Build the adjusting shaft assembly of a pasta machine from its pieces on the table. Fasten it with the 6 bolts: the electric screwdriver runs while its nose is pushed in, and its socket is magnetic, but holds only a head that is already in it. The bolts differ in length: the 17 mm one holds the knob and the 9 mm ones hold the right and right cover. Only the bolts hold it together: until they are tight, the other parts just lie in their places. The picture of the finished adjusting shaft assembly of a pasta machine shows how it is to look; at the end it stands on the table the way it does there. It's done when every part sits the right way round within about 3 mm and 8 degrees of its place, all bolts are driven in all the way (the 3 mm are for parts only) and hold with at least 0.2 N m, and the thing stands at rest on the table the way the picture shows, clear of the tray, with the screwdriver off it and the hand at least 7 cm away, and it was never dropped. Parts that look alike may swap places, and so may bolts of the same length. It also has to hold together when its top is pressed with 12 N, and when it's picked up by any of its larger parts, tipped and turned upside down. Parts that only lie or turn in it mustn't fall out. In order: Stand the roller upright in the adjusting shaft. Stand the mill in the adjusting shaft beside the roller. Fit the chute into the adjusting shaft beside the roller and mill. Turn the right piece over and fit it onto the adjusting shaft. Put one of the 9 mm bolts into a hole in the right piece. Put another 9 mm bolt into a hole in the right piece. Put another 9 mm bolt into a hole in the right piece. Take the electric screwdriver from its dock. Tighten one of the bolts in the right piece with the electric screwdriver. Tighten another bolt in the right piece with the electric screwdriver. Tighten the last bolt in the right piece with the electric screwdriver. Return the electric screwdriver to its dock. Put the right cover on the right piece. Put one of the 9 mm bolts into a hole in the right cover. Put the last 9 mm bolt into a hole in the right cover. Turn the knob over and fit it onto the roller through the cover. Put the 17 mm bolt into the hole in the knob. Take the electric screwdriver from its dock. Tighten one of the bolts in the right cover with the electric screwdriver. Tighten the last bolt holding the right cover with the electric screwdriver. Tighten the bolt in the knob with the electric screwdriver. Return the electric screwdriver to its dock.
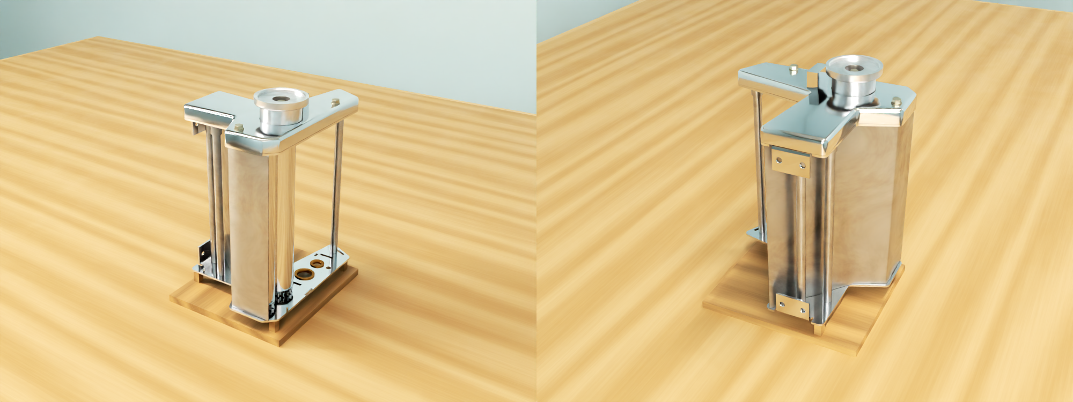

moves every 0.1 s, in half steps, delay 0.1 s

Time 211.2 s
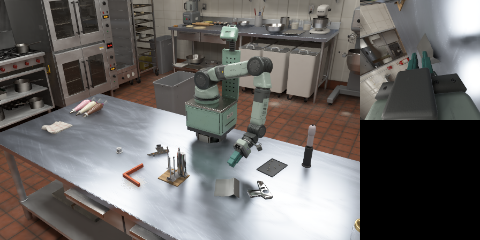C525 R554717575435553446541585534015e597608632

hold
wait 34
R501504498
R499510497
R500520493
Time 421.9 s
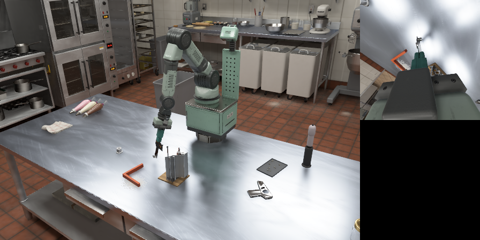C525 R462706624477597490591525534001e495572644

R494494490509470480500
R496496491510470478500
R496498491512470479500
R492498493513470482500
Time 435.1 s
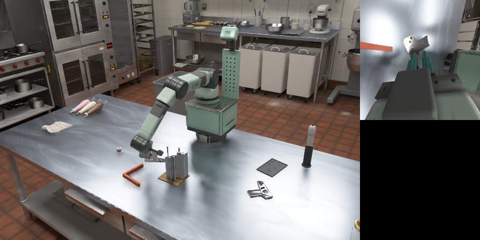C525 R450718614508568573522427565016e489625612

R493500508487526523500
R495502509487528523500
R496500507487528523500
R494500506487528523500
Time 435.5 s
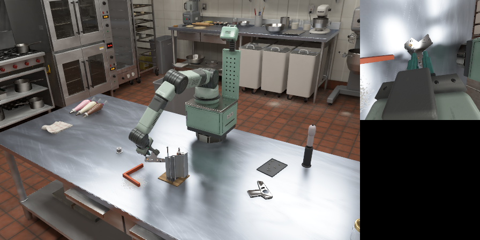C525 R448718616510576564547440564016e490618614

R494500506485528522500
R495502509486530520500
R493500508486530520500
R493500508487530518500
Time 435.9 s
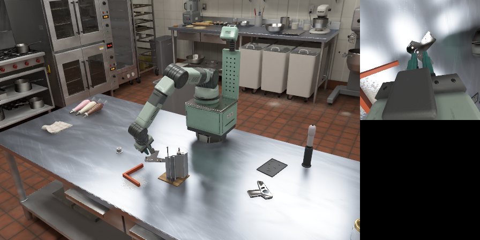C525 R447718617510584553569455557016e490612616

R493500508487530518500
R495500509489532519500
R496498507487532518500
R494498506488532516500
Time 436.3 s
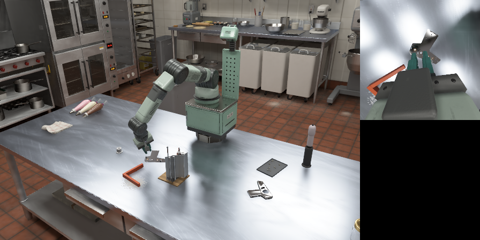C525 R446718619509590543586471542016e490606618

R492500507488532516500
R493500508488530516500
R493498508487532515500
R494500506488532514500
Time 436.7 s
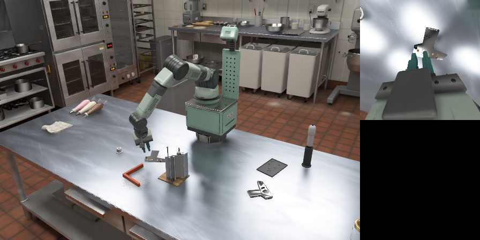C525 R445718620507594532597485522016e491602620

R494500506488532514500
R494498506488534514500
R494498506489530512500
R494498506490526510500
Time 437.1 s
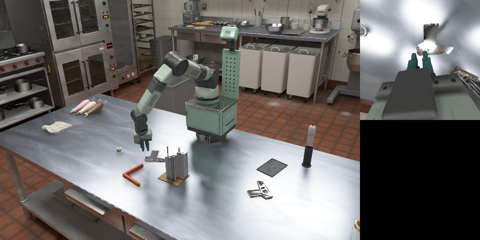C525 R443718622504598522600497497016e491598622

R497500505493520508500
R498500503495514504500
R499500502496506502500
hold
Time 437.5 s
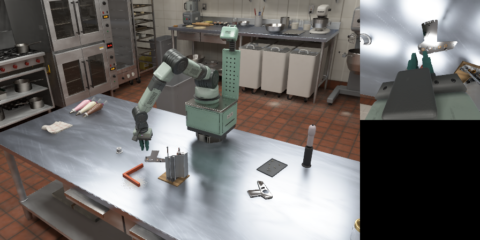C525 R442718623502599516599501484016e490596624

hold
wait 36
R500504500
R501512503500502500500
R500524507
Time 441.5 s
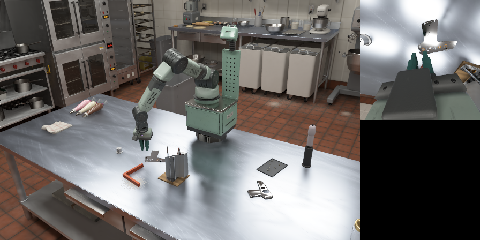C525 R442718623501599516599501484016e490595624

R501536510
R500544512500502500500
R500544512
R501540510
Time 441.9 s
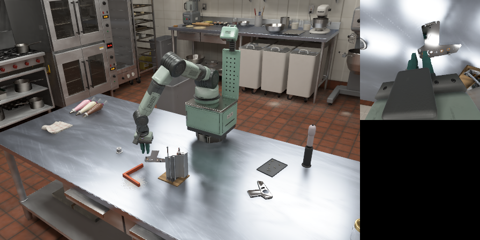C525 R443725625501599516599501483016e487600623

R500528507
R501518505
R501512503
R500506500
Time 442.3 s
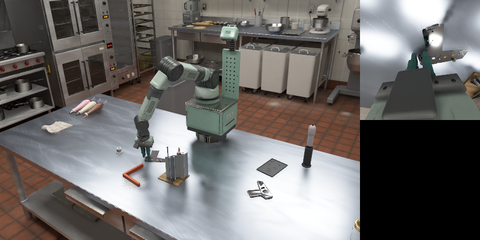C525 R443732627502599516598501482016e484604623

hold
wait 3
R500500500500500500484
hold
hold
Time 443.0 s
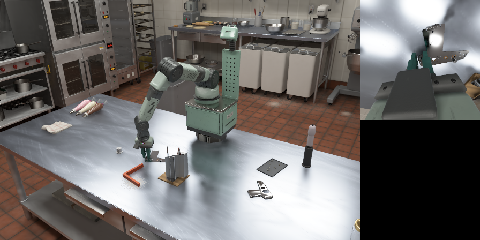C525 R443733627502599516598501482016e484605623

hold
hold
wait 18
R500498500
R500492500
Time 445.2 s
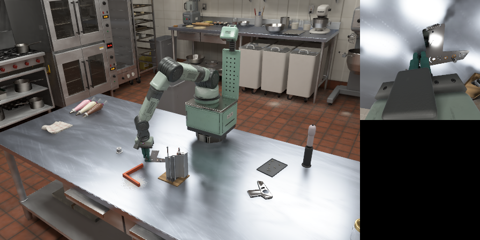C525 R443733627501599516598501482008e484605623

R501484498
R501472498501498498500
R502464497501494498500
R505460496498486499500e511464513
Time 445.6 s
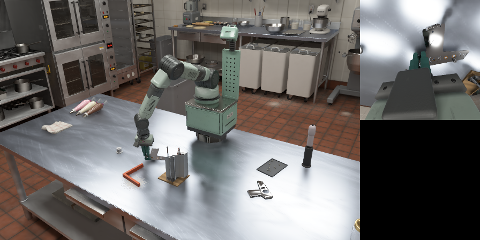C525 R443728626502599516599501484008e485602623

R508460493499476497500
R511460488499470497500
R515464486499466497500
R514464483499464497500
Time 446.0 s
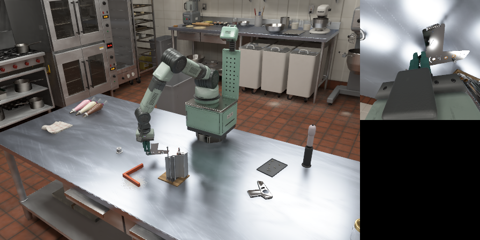C525 R445720624500599515600500503008e489595626

R516464479500462496500
R520464477500462496500
R521462475498462496500
R525460473498462496500
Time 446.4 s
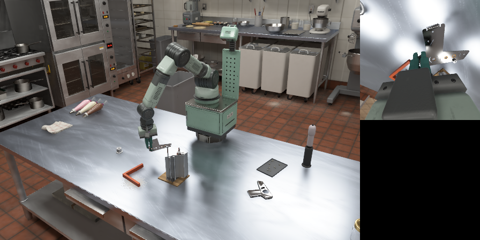C525 R449712620498599515595497531008e493588627

R528460472499462497500
R529462470499464497500
R528460468499464497500
R531460467499462497500
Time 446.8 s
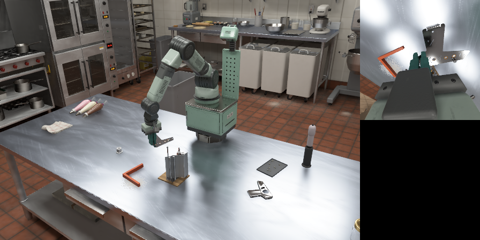C525 R455703613496599513582496556008e499581630

R534458464498462496500
R534458464499462495500
R533460463500462496500
R534460462499462497500e518478517
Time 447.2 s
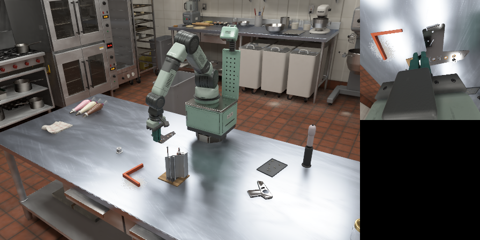C525 R462694606495599510562495578008e505575634

R534460462499464497500
R534460462499464497500
R536462461498462496500
R535464463498462496500
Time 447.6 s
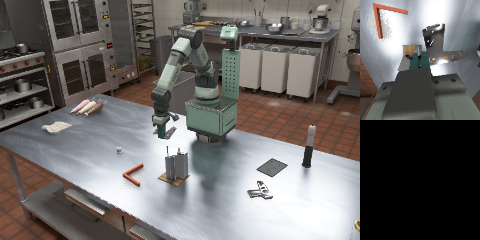C525 R470686597494600508538495592008e509570637

R533464463499462497500
R533468463499462497500
R534468464500464496500
R534470464499464497500
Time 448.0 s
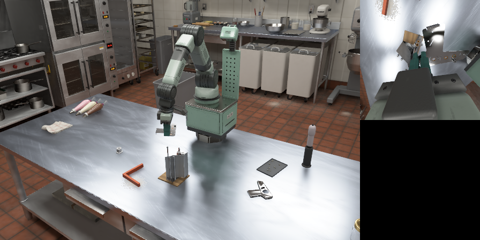C525 R477678589495600505509495599008e512567639

R533472466499462497500
R531474467499462497500
R529478470498462496500
R528482472498462496500
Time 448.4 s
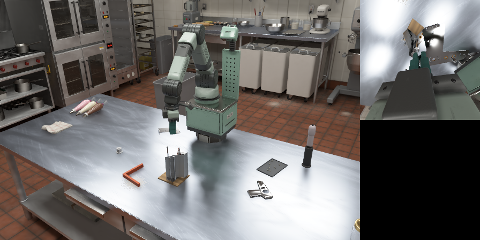C525 R484672582496600504481496598008e514566640

R525482473499462497500
R523486476499464497500
R523490476499462497500
R521494480499462497500
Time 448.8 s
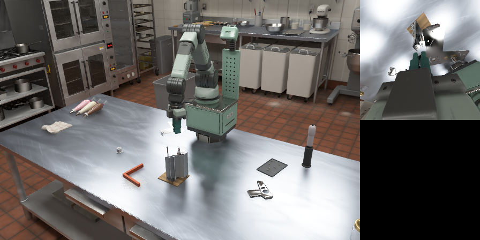C525 R490669576497600501454498589008e514566641

R520498481499462497500
R515504486499466497500
R511512488499470497500
R509518492499476497500
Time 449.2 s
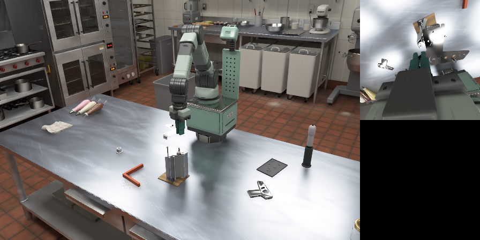C525 R494669572499600500431499573008e513567639

R506520494499484497500
R502518497500492500500
R501514498
R500506500
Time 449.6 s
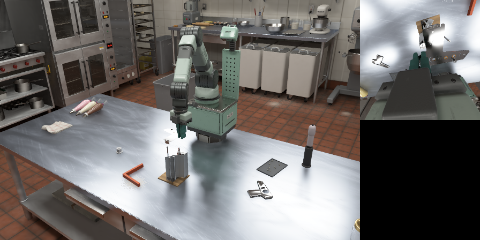C525 R495673571500600500424500565008e511569637

hold
hold
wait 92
R500502500
R500508500502498501500
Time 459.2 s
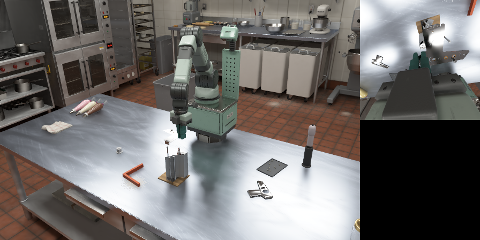C525 R495674571500600500424500565008e511569637

R500516500502498504500
R500524500503498506500
R500532500505498507500
R502538501507498508500
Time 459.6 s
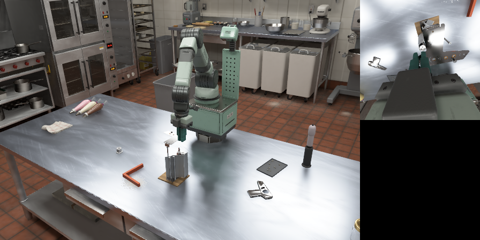C525 R495678571497600502423497564008e512571635

R500538500508498509500
R500538500508496509500
R500536500507496508500
R500530500505498507500
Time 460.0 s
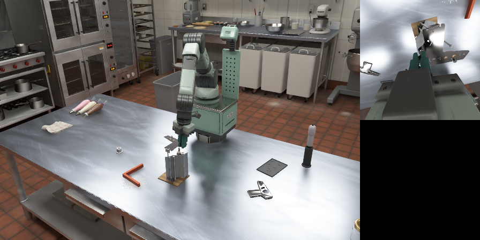C525 R495687571490599508422488561008e514576629

R500522500503498506500
R500516500
R500510500501500503500
R500502500502500501500
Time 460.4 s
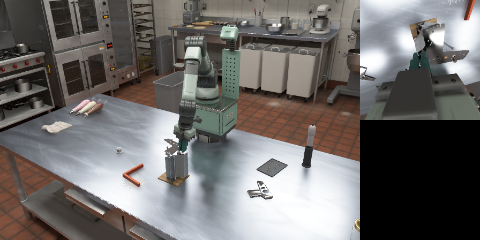C525 R495691571487599509422484560008e516579625

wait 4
R500500500
hold
R502502501
hold
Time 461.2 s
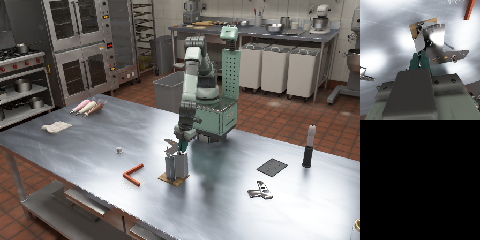C525 R495692571486599510422483560008e516579625

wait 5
R500500500
R500502500
R500504500
R500504500
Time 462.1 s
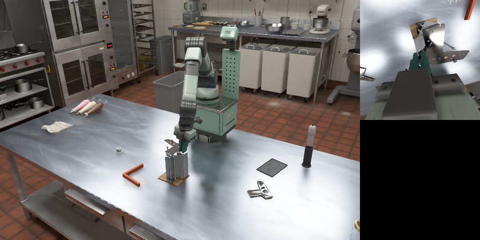C525 R495692571486599510422483560008e516579625

R500504500
R500504500
R500504500
R499506497
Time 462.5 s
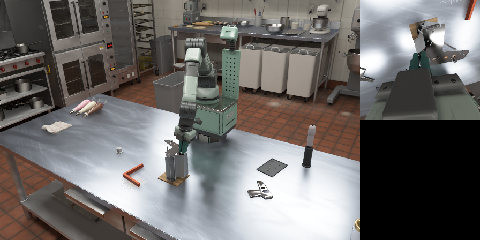C525 R495693571486599510422483560008e516580624

R499508497
R500506500
R500504500
R499504502
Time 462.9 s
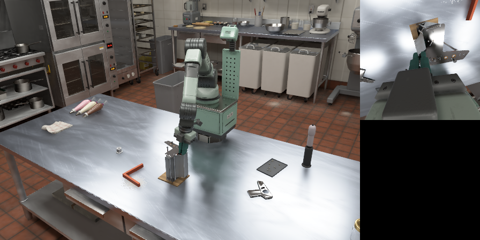C525 R495695571486599510422483560008e516581623

hold
R500500500
hold
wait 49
R502500501499500502500
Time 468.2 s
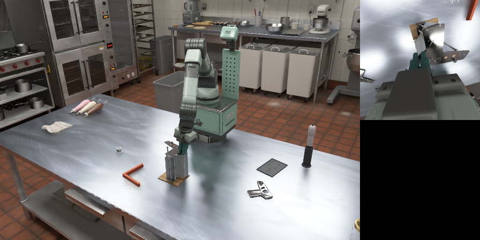C525 R495695571486599510422483560008e516581623

R502500501496500502500
hold
R500502500
hold
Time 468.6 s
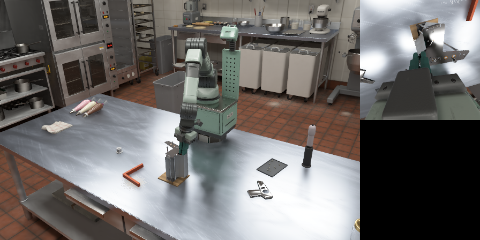C525 R495695571485599508422483561008e516580624

hold
R499502502
hold
R497502501
hold
R497500501498500496500
R497498501496500495500
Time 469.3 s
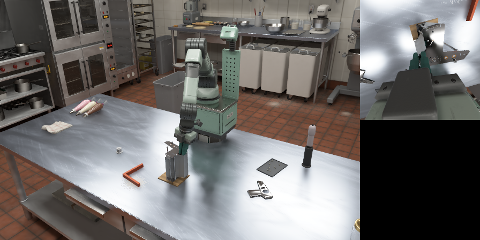C525 R495695571486599509422483561008e516581623

R497498501495500493500
R499498502493500492500
R497498501493502492500
R497498501493502492500
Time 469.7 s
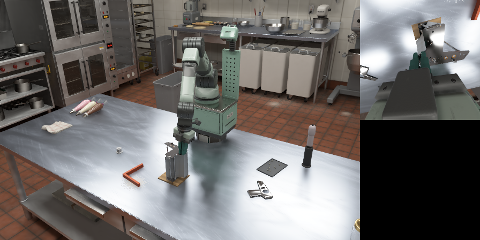C525 R495695571491600504422491562008e513579626

R497498501493504492500
R497498501493504492500
R497500501
R497502501499502497500
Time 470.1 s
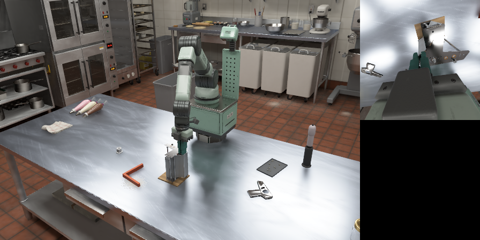C525 R495695571498600499423499564008e508578628

R497502501500504500500
R497502501500506500500
hold
hold
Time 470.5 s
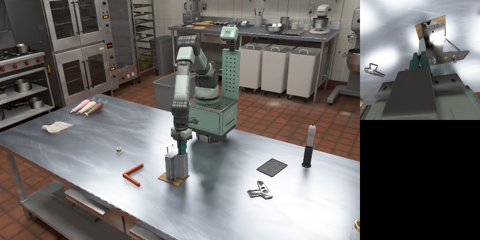C525 R494695571500600498425501566008e508579628

R500502500
hold
hold
hold
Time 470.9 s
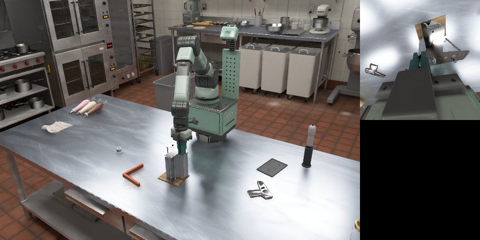C525 R494696571500600498425501566008e508579628

R500502500
R500502500500498500500
R498502499500500500500
R497502501499504502500
hold
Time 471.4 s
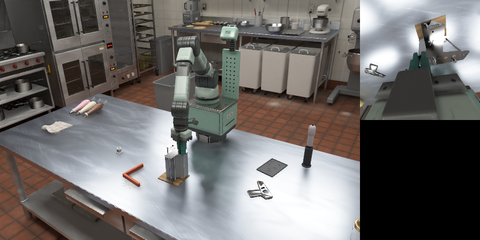C525 R494696571500600498426501567008e507579628

R500502500502498501500
hold
R500500500500500500500
hold
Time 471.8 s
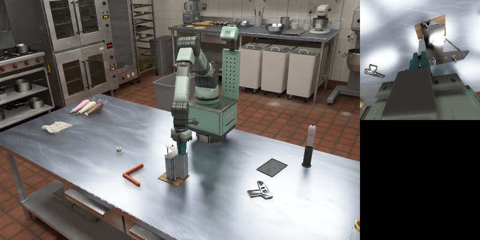C525 R494696571499600499425500567008e508579628

hold
Re526498492
hold
hold
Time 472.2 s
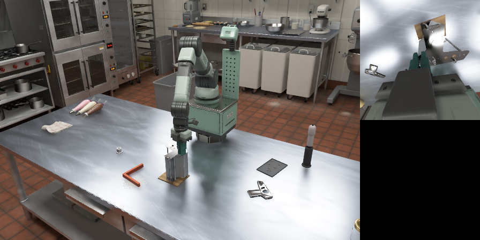C525 R494696571500600499426501567008e510579627

R500500500
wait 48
R500502500500498500500
R503504499501494498500
R503504499501494498500
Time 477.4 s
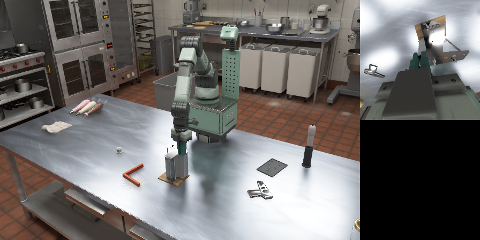C525 R494696571499600499425500566008e511579627

R502504501501494498500
hold
R502504501500496500500
hold
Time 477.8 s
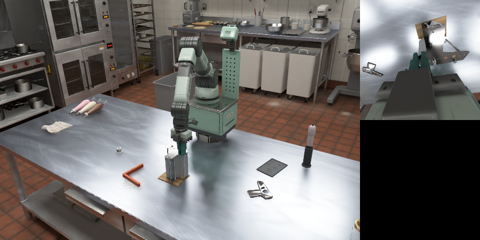C525 R495696571500600499423501563008e510579627

R502504501500500500500
R500506500500504500500
R500504500500508500500
hold
